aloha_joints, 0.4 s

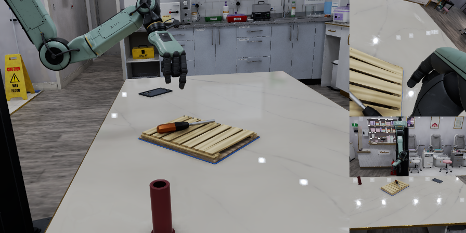R joints -21 16 103 -35 -101 57, 609 86 195, 0 1 -100, 66 -75 0, 48, tips 20 10 149, 20 101 150, 8 53 90, -13 48 80. Torso joints 721. Base. Camera 870 -999 445, -23 92 -32, 97 22 -5
[-0.363, 0.272, 1.803, -0.609, -1.771, 0.997, 0.41, 0.020, 0.010, 0.149, 0.020, 0.101, 0.150, 0.008, 0.053, 0.090, -0.013, 0.048, 0.080, 0.721, 0.000, 0.000, 0.000]

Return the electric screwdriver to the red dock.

[-0.364, 0.183, 1.792, -0.649, -1.782, 1.175, 0.04, 0.021, 0.046, 0.143, 0.023, 0.067, 0.144, 0.008, 0.052, 0.086, -0.013, 0.048, 0.076, 0.721, 0.000, 0.000, 0.000]
